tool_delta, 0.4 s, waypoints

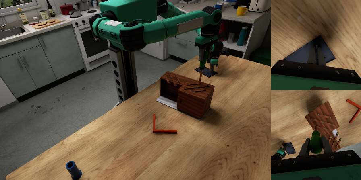R 316 450 807, 0 100 -1, -88 0 -48, 34. L 526 769 1150, 0 100 0, -24 0 -97, 5. Base. Camera 1544, -6 61 79, 100 10 0

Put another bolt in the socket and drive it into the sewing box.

R501499507500500500466 L501500501500500500495 B500500500
